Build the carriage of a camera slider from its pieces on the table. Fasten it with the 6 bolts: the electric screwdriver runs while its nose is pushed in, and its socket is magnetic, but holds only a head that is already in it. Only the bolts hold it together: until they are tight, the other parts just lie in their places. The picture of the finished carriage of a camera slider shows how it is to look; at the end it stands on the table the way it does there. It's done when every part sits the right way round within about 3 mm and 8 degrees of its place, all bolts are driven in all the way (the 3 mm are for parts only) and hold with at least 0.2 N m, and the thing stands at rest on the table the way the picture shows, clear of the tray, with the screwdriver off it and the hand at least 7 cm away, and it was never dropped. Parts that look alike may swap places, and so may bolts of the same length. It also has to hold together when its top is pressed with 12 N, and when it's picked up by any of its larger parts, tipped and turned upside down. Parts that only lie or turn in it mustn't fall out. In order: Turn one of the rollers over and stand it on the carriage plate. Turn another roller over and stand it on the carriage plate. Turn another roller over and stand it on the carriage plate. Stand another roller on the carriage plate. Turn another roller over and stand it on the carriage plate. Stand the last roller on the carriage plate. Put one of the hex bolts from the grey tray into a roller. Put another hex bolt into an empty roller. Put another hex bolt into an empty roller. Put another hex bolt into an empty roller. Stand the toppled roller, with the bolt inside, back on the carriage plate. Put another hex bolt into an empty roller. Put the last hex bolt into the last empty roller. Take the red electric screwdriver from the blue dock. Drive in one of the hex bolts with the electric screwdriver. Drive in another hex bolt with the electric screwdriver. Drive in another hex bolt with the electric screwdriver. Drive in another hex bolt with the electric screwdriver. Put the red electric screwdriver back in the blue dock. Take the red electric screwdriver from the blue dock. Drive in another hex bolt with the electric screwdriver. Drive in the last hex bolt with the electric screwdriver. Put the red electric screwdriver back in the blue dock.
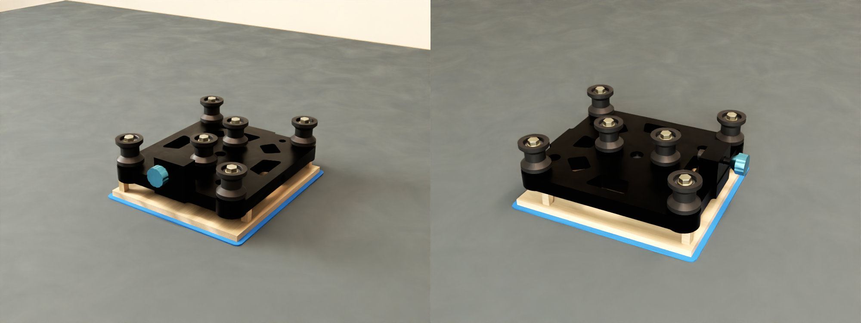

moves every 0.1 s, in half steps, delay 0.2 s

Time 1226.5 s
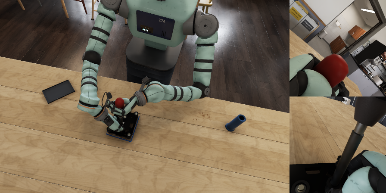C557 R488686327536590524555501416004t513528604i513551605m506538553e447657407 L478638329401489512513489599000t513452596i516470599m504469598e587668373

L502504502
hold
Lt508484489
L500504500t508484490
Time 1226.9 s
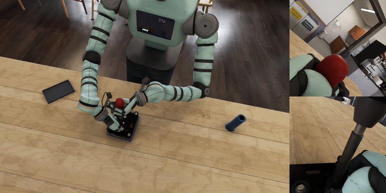C557 R488686327536590524555501416004t513528604i513551605m506538553e447657407 L479638329401489512513489599000t513451596i516470600m504469598e587668374

hold
L500504502
Lt508484489
Rt501509498
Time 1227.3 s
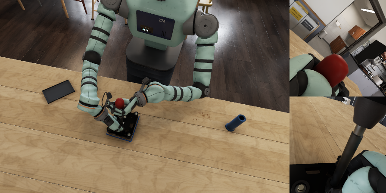C557 R488686327536590524555501416004t513528604i513551605m506538553e447657407 L479638329401489512513489599000t513452596i516470600m504469598e587668374

L502504500i498515489
L502506500
Lt508484490
L500504502
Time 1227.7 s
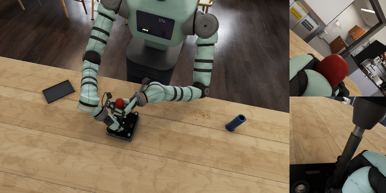C557 R488686327536590524555501416004t513528604i513551605m506538553e447657407 L479639329401489512513489599000t513451596i516470599m504469598e587668374

hold
hold
Rt501510497
hold
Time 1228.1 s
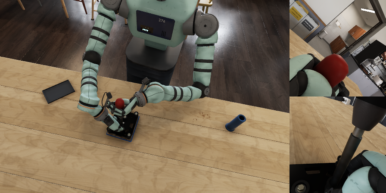C557 R488686327536590524555501416004t513528605i513551604m506538553e447657407 L479639329401489512513489599000t513452596i516470599m504469598e587668374

hold
hold
Rt500510497
hold
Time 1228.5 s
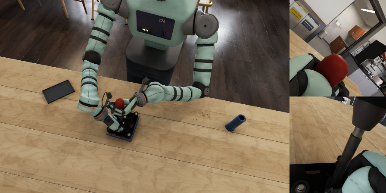C557 R488686327536590524555501416004t513528605i513551604m506538553e447657407 L478639329401489511513489599000t513452596i516470599m504469598e587668374

hold
hold
hold
hold
hold
hold
hold
hold
hold
hold
hold
hold
hold
hold
Lt508484490
hold
hold
hold
Rt499510497
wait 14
Ri501493498
Rt500505499i501497499 L500500502i498516488
Rt500499500i500501500 L500498502
R498494500 L502492502
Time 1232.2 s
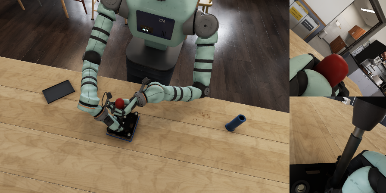C557 R488686327536590524555501416004t513528605i513551604m506538553e447657407 L479639329401489512513489599000t513452596i516470599m504469598e587668374

R496490498t500498500i500502500 L502488500i498515489
R490480495t500498500i500502500 L500482502e501492490
R485470493500502500500t500498500i500503500 L500472504
R477466490t500497499 L496470504
